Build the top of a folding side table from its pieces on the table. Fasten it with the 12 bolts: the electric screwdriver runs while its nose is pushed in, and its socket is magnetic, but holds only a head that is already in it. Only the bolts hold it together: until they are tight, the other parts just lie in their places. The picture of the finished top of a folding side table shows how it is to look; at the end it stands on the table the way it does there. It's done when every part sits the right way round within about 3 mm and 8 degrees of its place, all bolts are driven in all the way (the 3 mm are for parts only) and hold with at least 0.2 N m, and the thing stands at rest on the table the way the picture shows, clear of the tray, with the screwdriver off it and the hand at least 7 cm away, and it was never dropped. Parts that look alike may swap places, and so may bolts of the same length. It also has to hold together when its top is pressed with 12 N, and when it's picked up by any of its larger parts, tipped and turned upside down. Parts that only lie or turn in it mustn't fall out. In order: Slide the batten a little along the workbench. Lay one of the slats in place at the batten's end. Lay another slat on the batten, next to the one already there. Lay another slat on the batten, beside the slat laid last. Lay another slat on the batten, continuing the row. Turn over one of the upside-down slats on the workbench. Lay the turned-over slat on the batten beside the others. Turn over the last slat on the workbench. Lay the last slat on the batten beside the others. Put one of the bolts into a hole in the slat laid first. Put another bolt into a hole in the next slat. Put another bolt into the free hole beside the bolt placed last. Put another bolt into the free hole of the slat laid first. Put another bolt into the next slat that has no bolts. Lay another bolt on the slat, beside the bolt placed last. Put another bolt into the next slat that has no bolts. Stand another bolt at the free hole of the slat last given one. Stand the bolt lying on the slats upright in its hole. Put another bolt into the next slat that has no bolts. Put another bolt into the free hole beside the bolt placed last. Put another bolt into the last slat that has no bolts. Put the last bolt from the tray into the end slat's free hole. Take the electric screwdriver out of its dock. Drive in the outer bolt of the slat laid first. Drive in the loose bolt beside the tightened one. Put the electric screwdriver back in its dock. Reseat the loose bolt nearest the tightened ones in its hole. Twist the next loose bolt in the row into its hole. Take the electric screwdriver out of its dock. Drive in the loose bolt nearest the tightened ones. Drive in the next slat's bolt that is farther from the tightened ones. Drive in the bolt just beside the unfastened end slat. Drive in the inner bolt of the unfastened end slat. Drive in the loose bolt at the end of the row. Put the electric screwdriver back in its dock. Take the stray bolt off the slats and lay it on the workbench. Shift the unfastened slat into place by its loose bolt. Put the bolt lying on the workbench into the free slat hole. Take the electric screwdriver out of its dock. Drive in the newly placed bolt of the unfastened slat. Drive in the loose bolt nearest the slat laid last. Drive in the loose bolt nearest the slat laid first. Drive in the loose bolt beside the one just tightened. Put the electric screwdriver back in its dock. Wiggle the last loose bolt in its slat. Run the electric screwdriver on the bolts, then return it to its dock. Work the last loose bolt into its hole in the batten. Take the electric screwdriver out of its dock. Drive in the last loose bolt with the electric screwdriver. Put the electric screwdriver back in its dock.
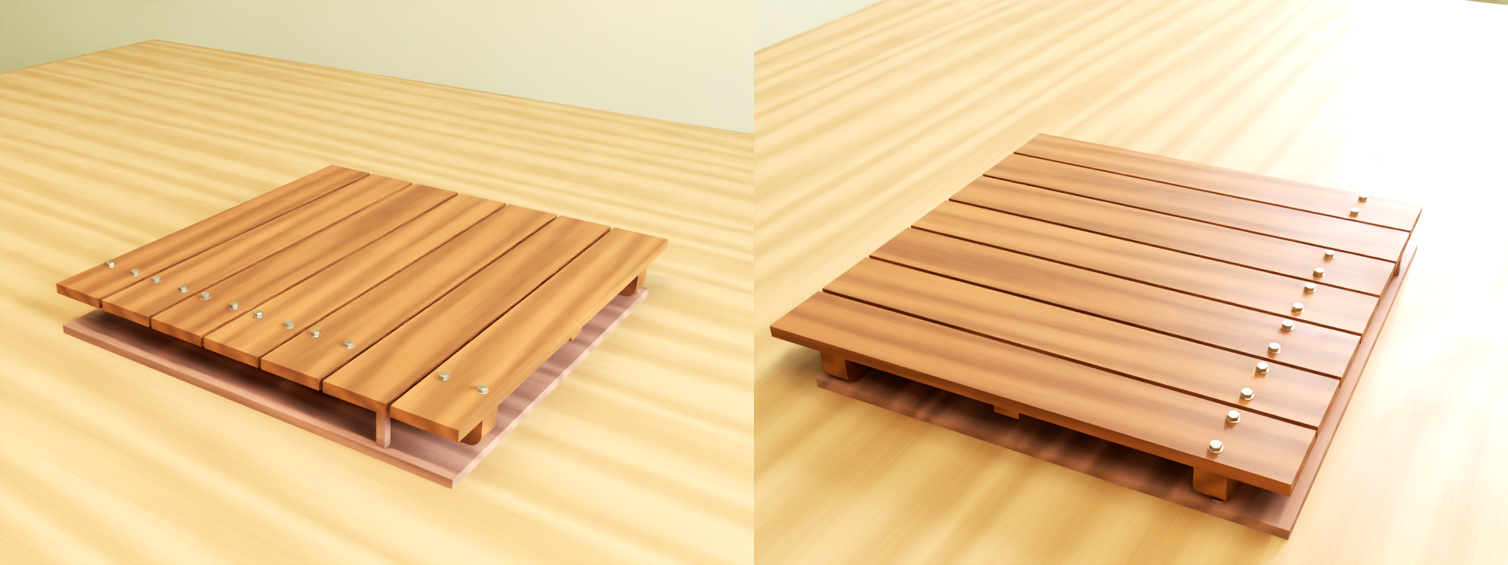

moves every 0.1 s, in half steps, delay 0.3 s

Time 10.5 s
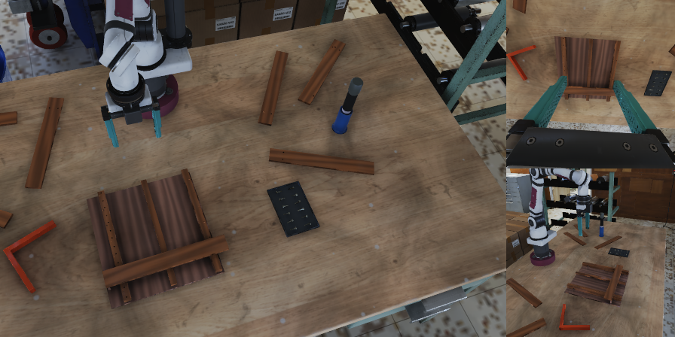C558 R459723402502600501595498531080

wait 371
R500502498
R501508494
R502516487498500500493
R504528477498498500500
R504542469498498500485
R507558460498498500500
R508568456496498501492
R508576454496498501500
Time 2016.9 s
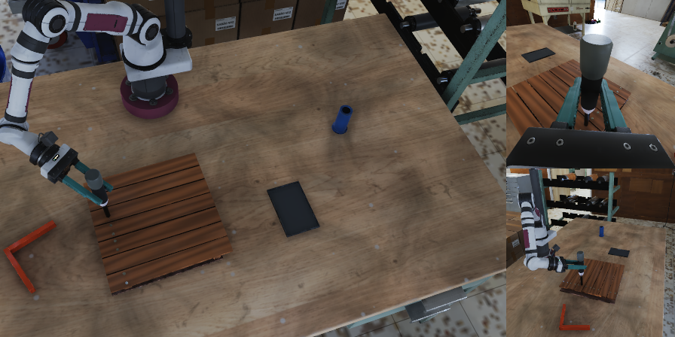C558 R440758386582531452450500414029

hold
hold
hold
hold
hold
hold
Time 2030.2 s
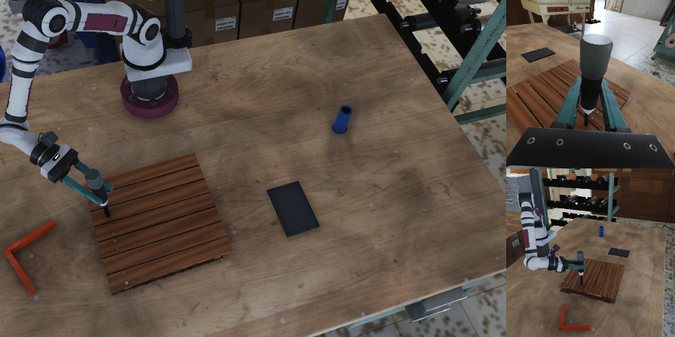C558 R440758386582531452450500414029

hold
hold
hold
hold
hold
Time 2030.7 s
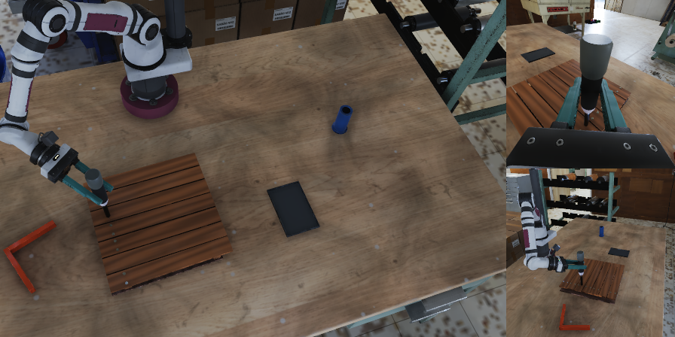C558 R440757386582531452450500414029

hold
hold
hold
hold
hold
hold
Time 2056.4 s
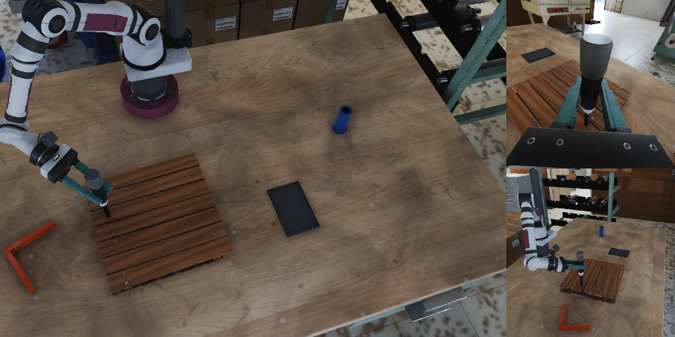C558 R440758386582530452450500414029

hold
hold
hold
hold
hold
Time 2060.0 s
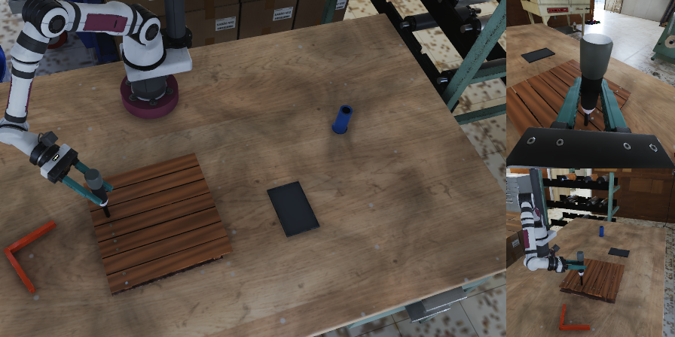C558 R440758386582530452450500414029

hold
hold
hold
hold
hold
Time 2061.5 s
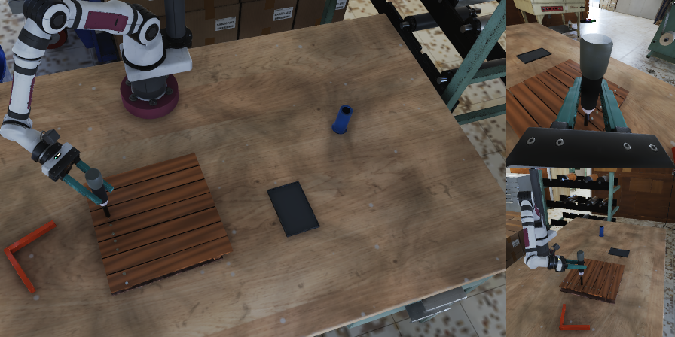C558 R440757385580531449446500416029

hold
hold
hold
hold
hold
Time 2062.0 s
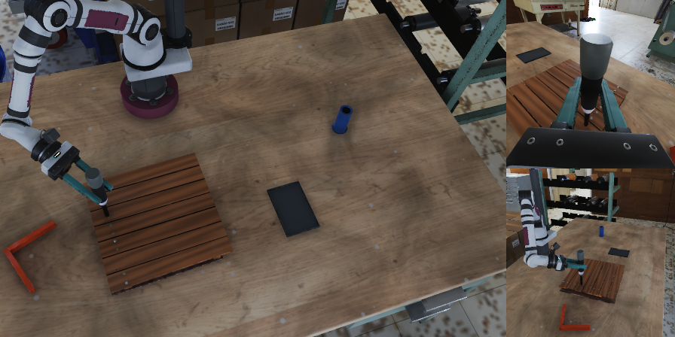C558 R440756385580532449446500416029

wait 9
R500494500500498500500
R502490500500496498500
R502484502500490498500
R503482504500484500500
R500480502500482500500
R500480502500482500500
R500484502500486500500
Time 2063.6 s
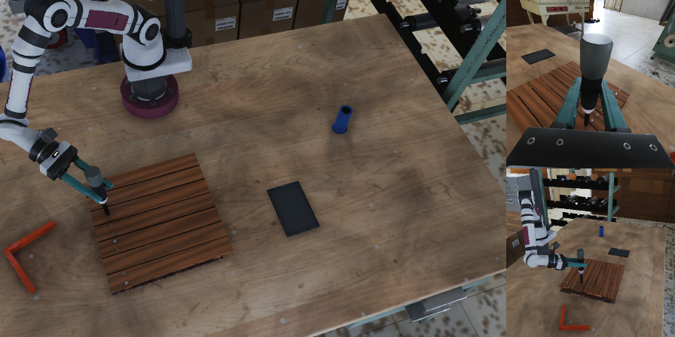C558 R440754386583532455452500412029

R502490502500490500500
R502494502
hold
hold
hold
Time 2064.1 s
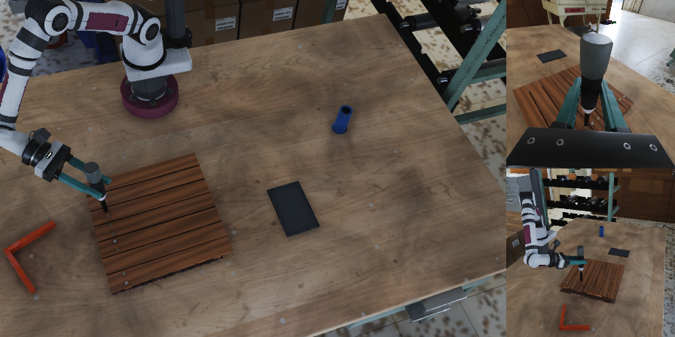C558 R441750386588532465462500407029

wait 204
R500502500500498500500
R500506502500494498500
R500514502498490498500
R500520502498484500500
R499522504500484500500
R499518504500488500500
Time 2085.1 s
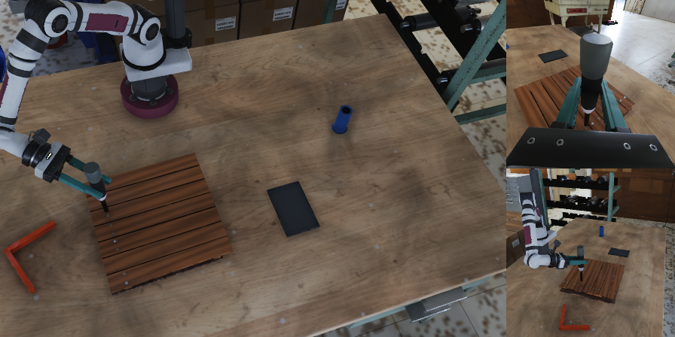C558 R441751387589531467465500406029

R500510502500494500500
R500502500
hold
hold
hold
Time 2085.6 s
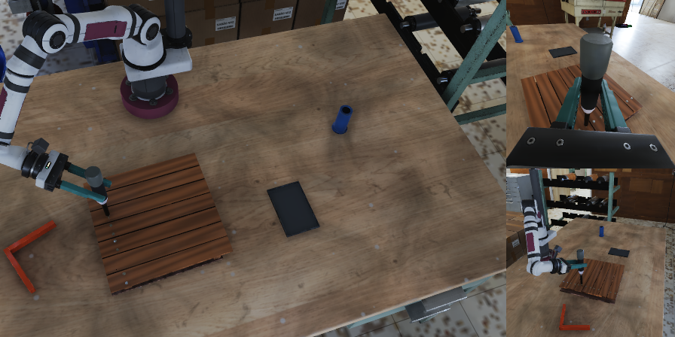C558 R441756387592531477476500403029

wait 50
R500500500
R498504498
R498506498
R500506500
R500504500
R500506500
R500508500
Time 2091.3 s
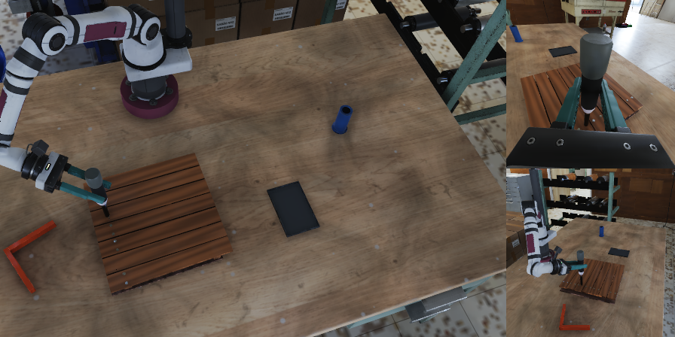C558 R440757387592531476475500403029

R500508500
R500510500
R500510500
R500510500
hold
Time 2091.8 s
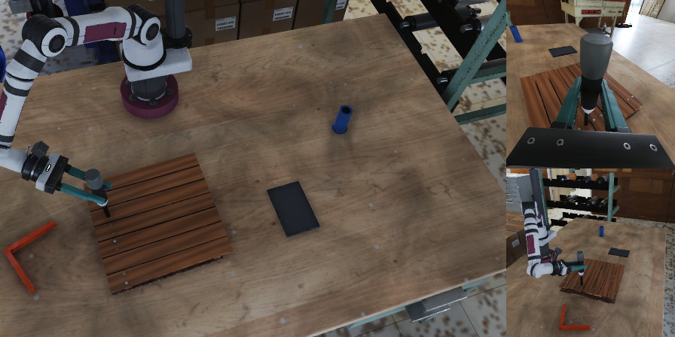C558 R440758387592531477475500403029

R500508500
R502508500
hold
hold
hold
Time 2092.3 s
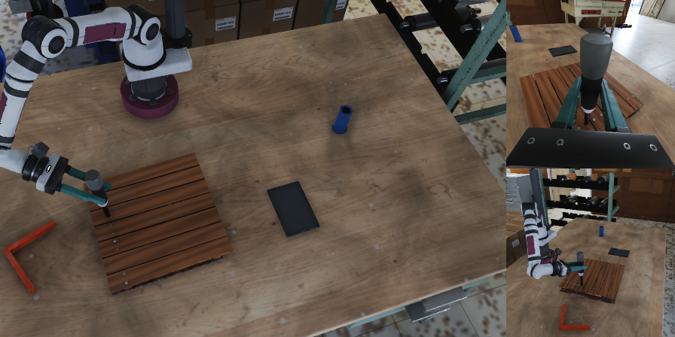C558 R440758387592531477475500403029

R500504500
R500500500
R500500500
R500500500498496500500
R500500502498490500500
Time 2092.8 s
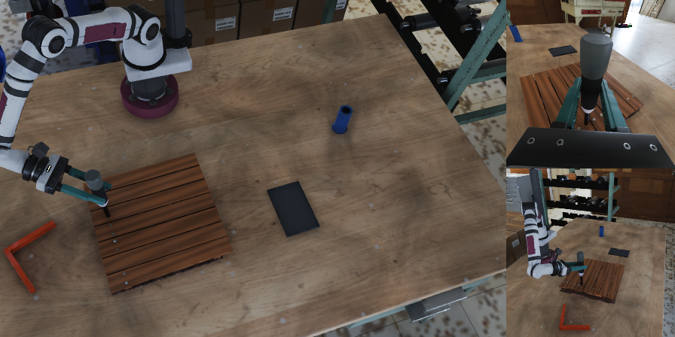C558 R440758387592531477475500403029

R500500502498490502500
R500498500
R500496500
R500494500
R500492498500506500500
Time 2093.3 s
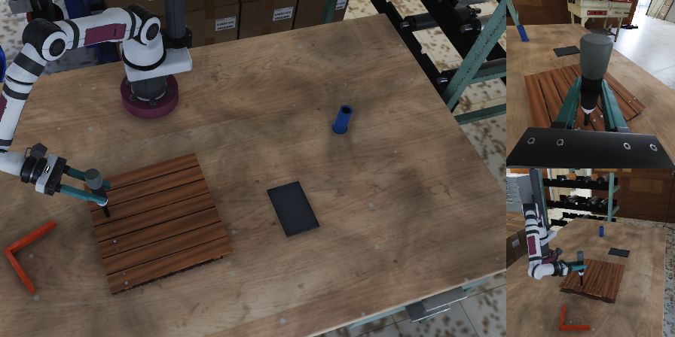C558 R440757387593531482481500402029

R497494496500518500500
R497498496500528500500
R497498494500532500500
R497500494500532500500
R497498494500530500500
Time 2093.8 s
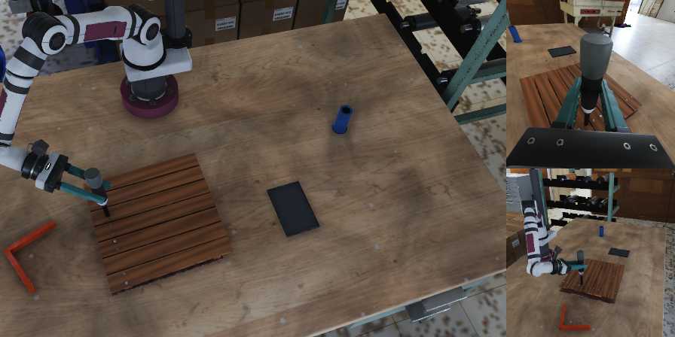C558 R440756387590531470469500405029

R497498494500532500500
R495500497500532500500
R496500499502526500500
hold
R500500500
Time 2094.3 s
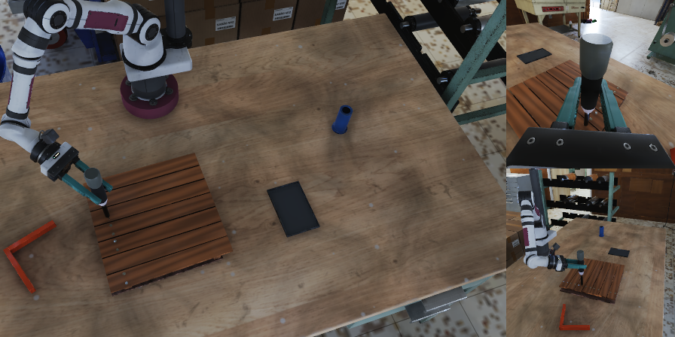C558 R439757385577531444441500419029

R502502500
R500504500
R500506500
R500508500
R500508500
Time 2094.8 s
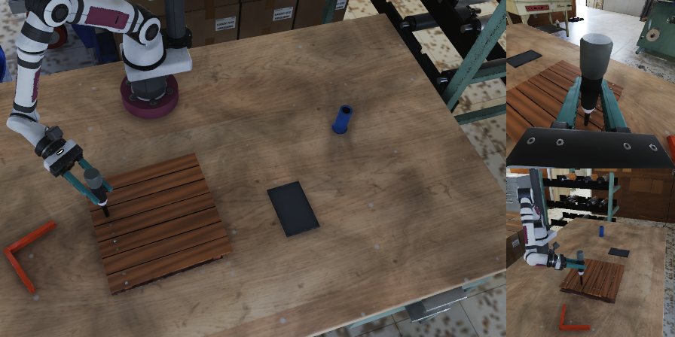C558 R439757385574531440437501422029

R500510500
R500512498
hold
R500508498
hold
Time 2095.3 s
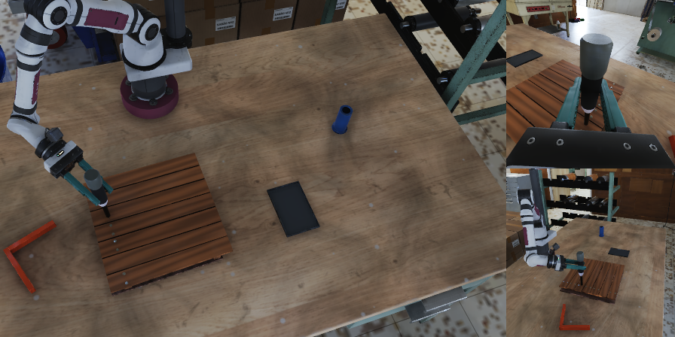C558 R439758385575531441438501422029

R500510500498502502500
hold
hold
hold
hold
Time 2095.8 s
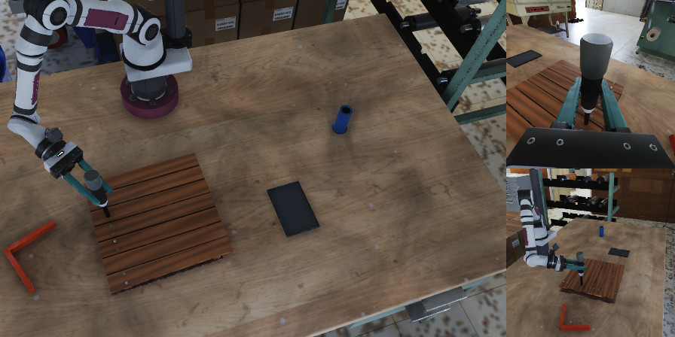C558 R439758385574531440437501423029

hold
hold
hold
hold
R502508500
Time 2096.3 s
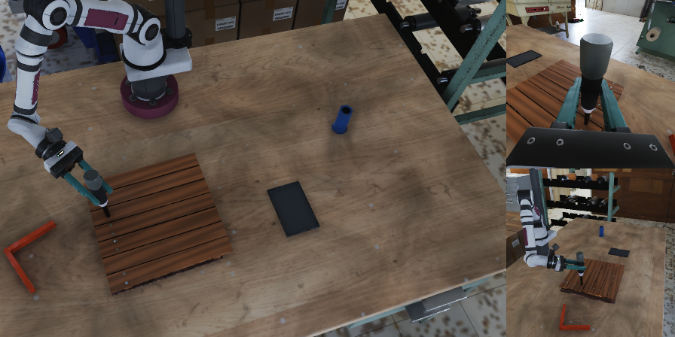C558 R439758385574531440437501423029

R502504500
R502502500
R500500498
R500498500498496502500
R502500500498490502500
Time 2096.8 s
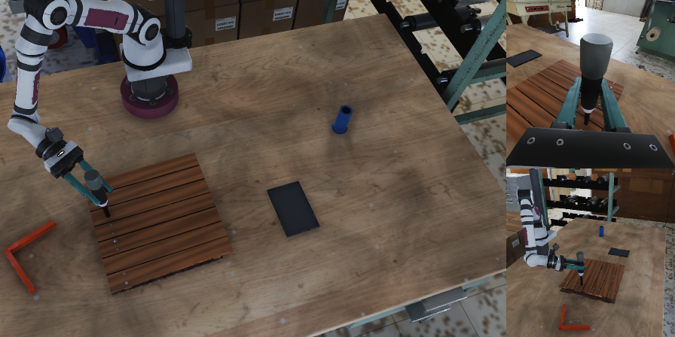C558 R439758385574531440437501422029

R500500500498490502500
R500498500
R500496500
R500494500
R500492500498492500500
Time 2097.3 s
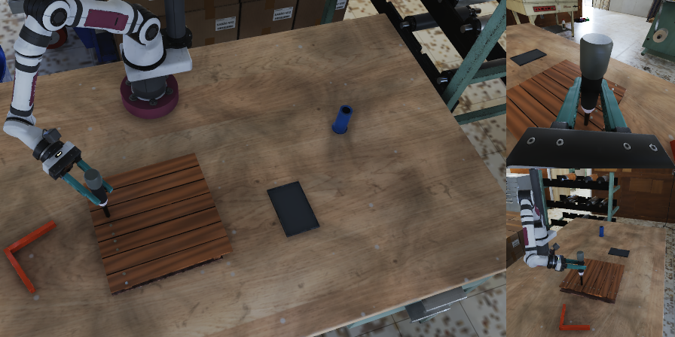C558 R439757385577531444441501419029

R500494502498480500500
R503498504500470500500
R503498506500466500500
R503500506500466500500
R503500506500468500500
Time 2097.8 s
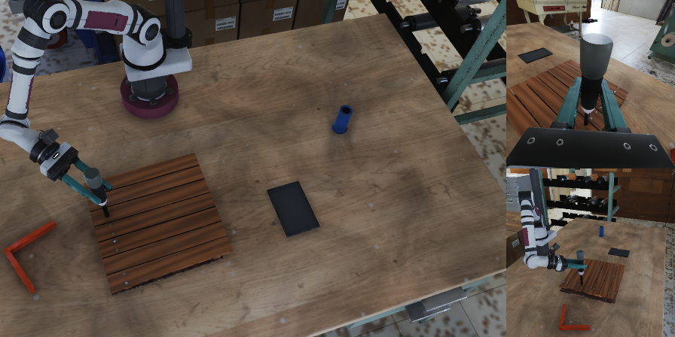C558 R440756386584531455453500412029

R501500506500468500500
R501500506500468498500
R503500506500476498500
hold
R500500500500498500500
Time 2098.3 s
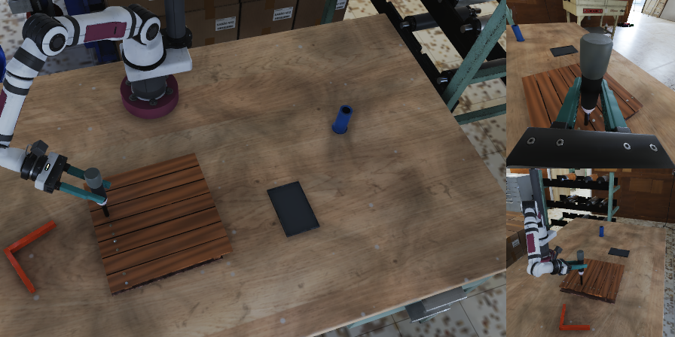C558 R440756387594532484483500401029

R498502500
R500504500
R500504500
R500508500
R500510500
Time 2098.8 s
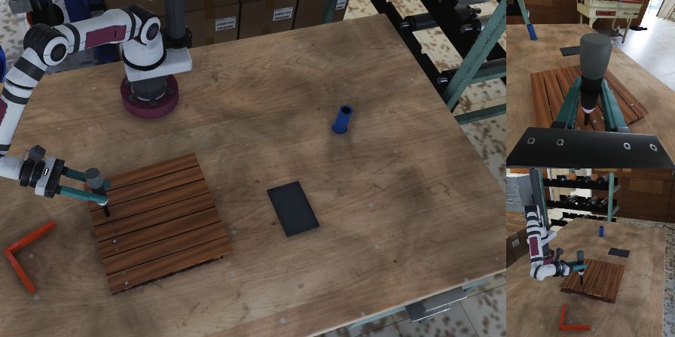C558 R440757388594531488488500401029

R500510500
R500510502
R500510500
R502510500
hold
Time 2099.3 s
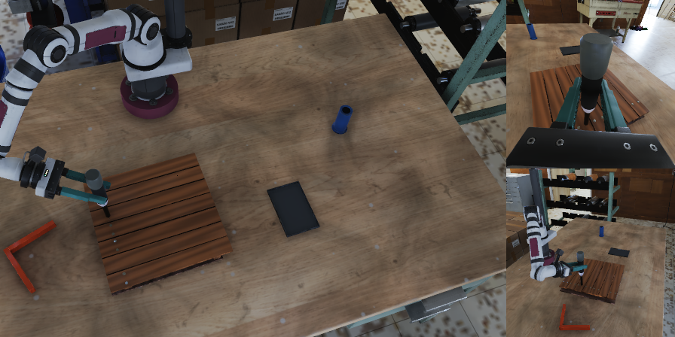C558 R440758388594531489488500401029

hold
hold
hold
hold
R500504502
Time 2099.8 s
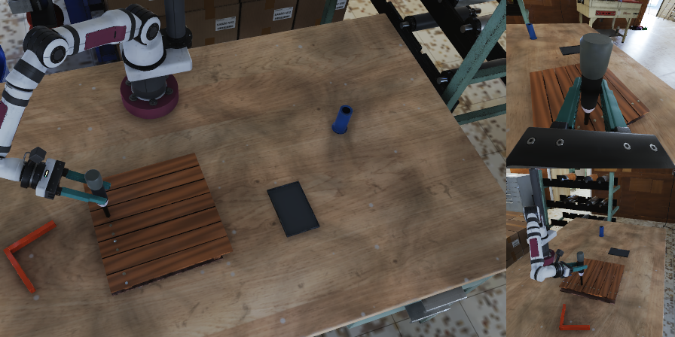C558 R440758388594531488488500401029

R500500502
R502498500
R502500502500496500500
R500500502500492500500
R500500502500492500500
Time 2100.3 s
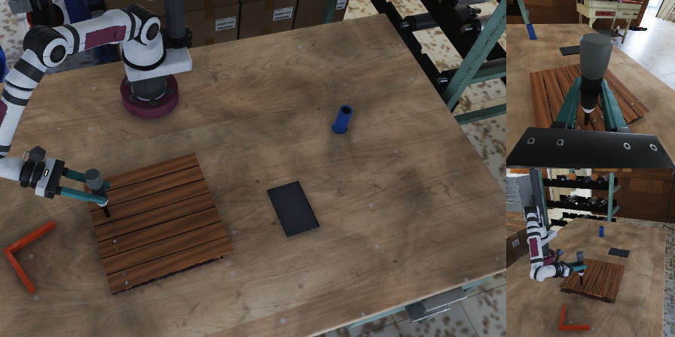C558 R440758388594531488488500401029

R502498502500494500500
R502496500
R500494500
R500492498500510498500
R499494494500526498500
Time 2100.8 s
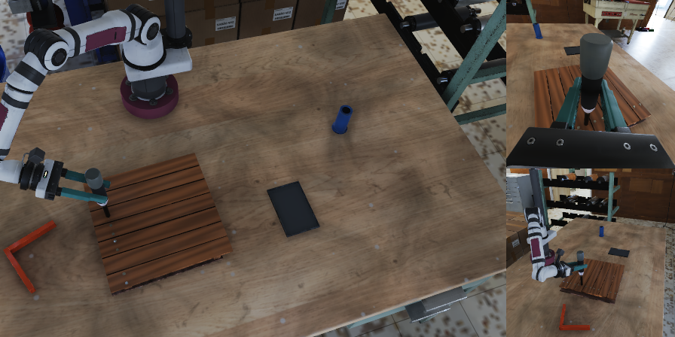C558 R440757388595532494493500400029

R499498492500536500500
R497498492500540502500
R497498494500540502500
R495498495500540500500
R495498493502540500500
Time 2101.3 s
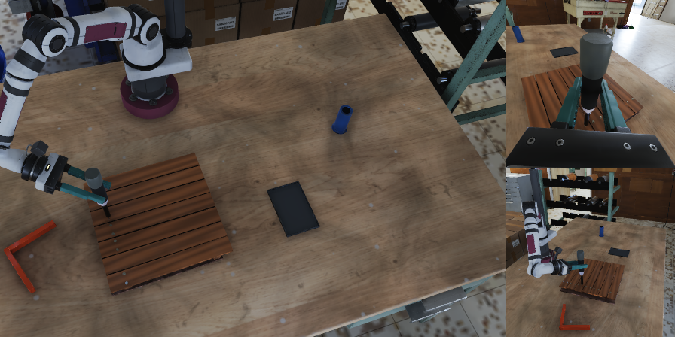C558 R440756387590531471469500405029

R495500493502540500500
R497500496500530500500
hold
R498500500500502500500
R500502500
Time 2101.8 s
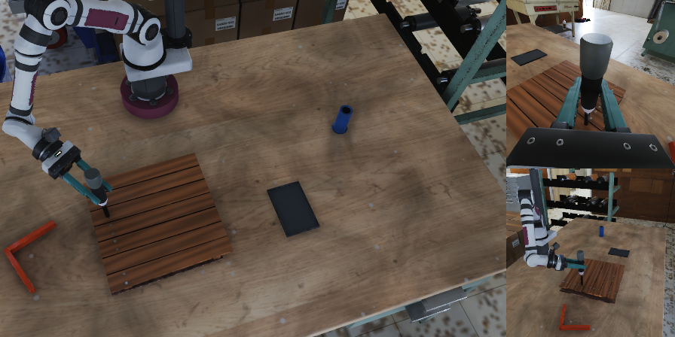C558 R439757385574531441438500422029

R500504500
R500506500
R500508500
R500508500
R500510500
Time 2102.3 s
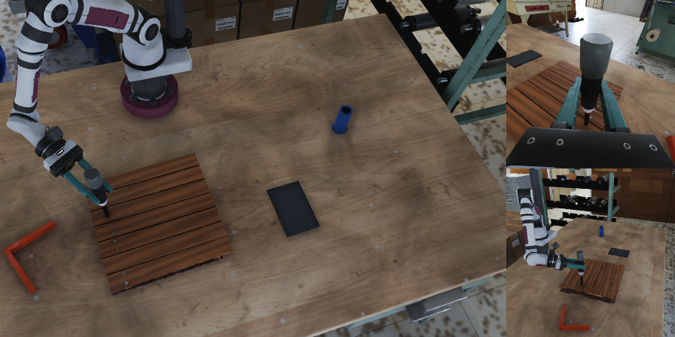C558 R439757385574531440437500422029

R502510500
R502510498
R500510498
hold
hold
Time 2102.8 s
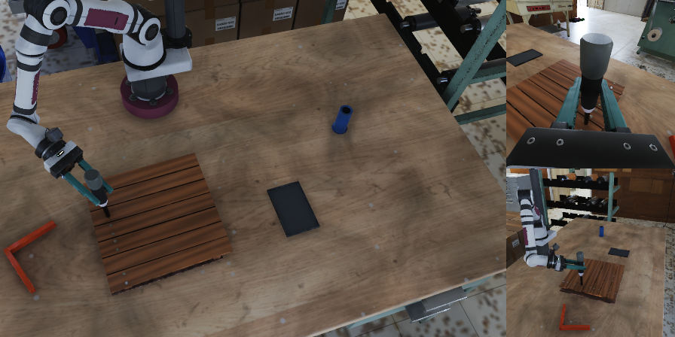C558 R439758385574531441437501422029

hold
hold
R502510500
hold
hold
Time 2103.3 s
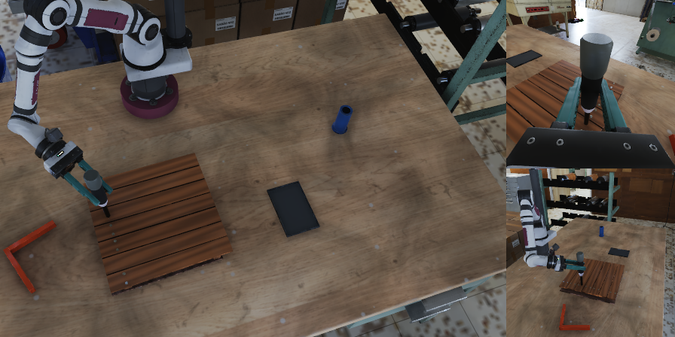C558 R439758385574531440437501422029

hold
hold
hold
hold
R502508498
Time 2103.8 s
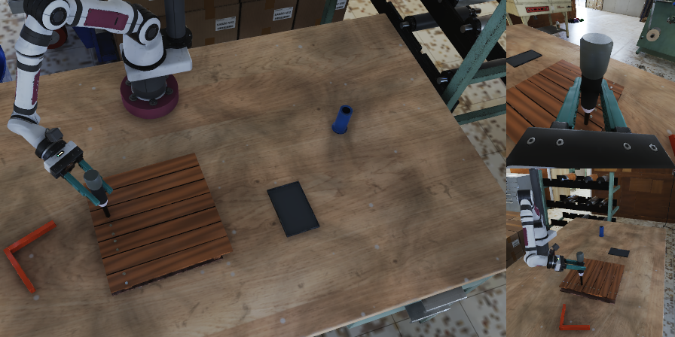C558 R439758385574531440437501422029

R502504498
R502502500
R500500500
R500498500498498502500
R502500500498492502500
R502500500498490502500
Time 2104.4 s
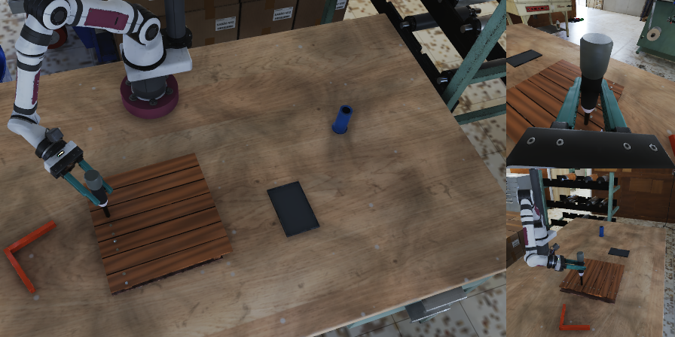C558 R439758385574531440437501422029

R500498500
R500496498
R500494498
R500492500498494500500
R500494502498482500500
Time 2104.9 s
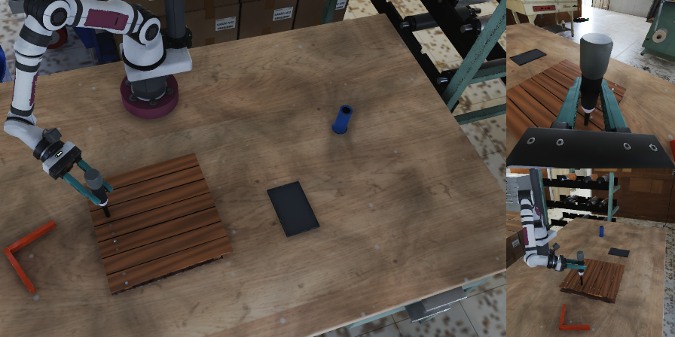C558 R439757385577531444441501419029

R503498504500470500500
R503498506500466500500
R503498508500468498500
R503500508500468498500
R501500506500468500500
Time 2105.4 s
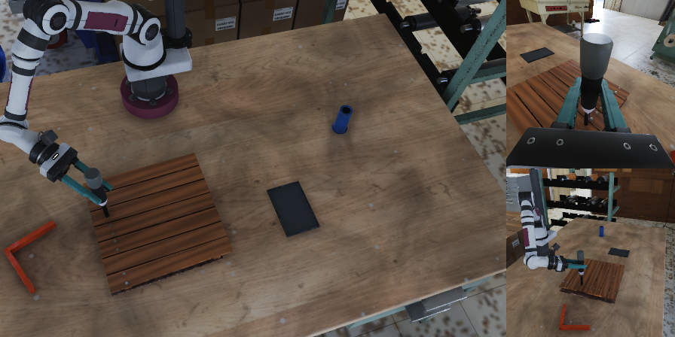C558 R440756386585532457455500411029

R501500506500468500500
R501500506500472500500
hold
R502500500
R500502500
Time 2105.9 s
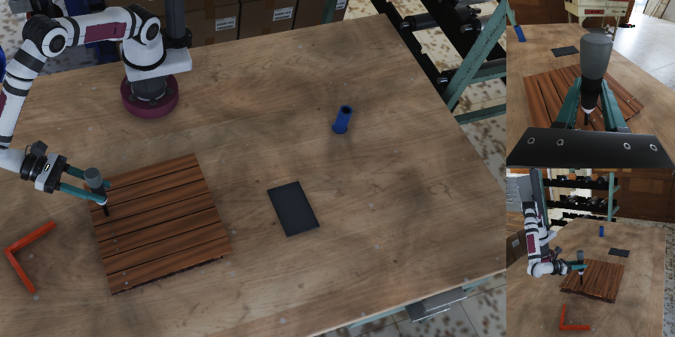C558 R440756388594531485484500401029

R500504500500498500500
R500504500
R500506500
R500510500
R500510500
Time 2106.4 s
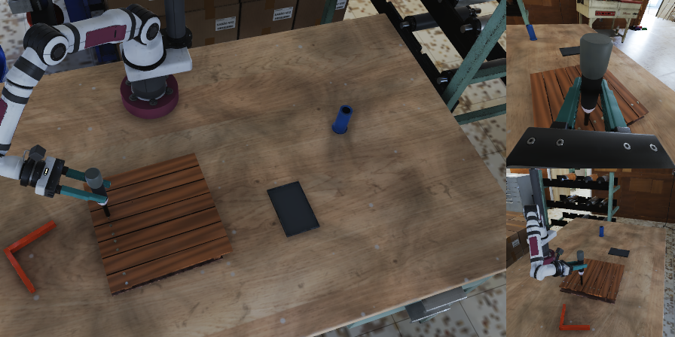C558 R440757388594531489488500401029

R500512500
hold
R501512504502500502500
R502512502
hold
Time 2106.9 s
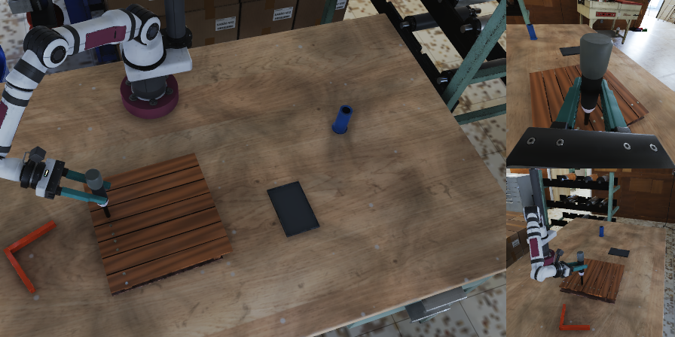C558 R440758387594531488488499401029

hold
hold
hold
R500502500
R500500502
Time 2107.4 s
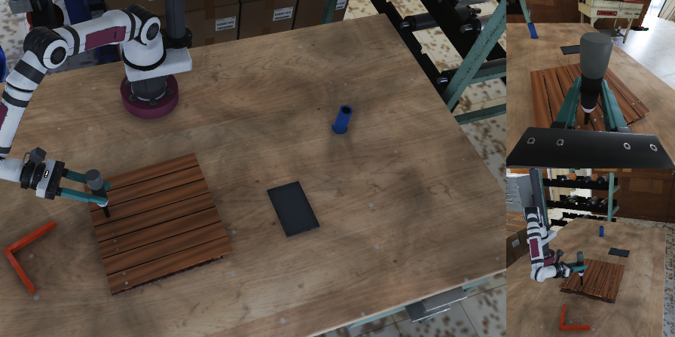C558 R440759388594531489488500401029

R502498502
R502498502500498500500
R500500502500492500500
R500500502500490500500
R502496500
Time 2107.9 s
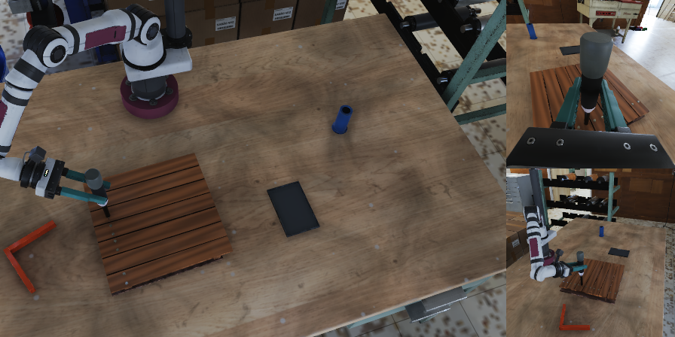C558 R440758388594531489488500401029

R502494500
R500492500
R500492498500506498500
R499494494500522498500
R499498494500534500500
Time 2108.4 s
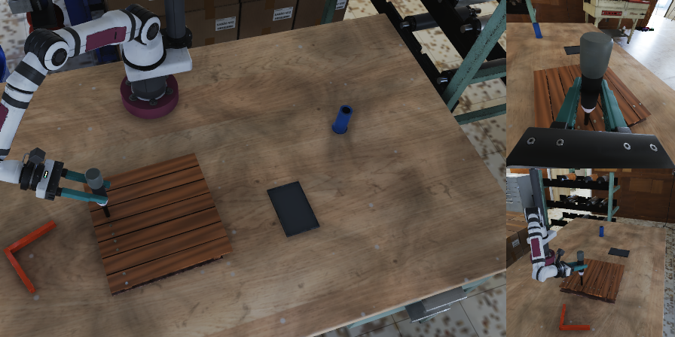C558 R440757388595532493493500400029

R497498494500540500500
R497498492502540500500
R495498493502540500500
R495498495500538502500
R495498495500538502500
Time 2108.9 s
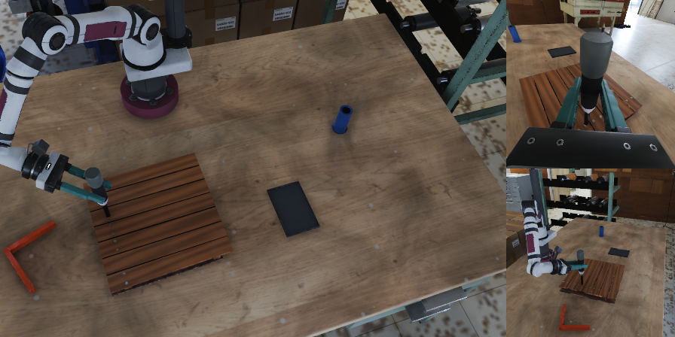C558 R440756387590531468467500406029

R497500494500534500500
hold
R500500500500504500500
R500502500
R500504500
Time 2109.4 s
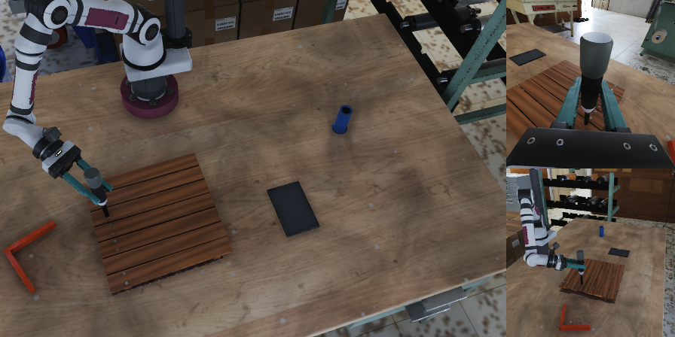C558 R439757385574531440437500422029

R500504500
R500506500
R500508500
R500508500
R500510500
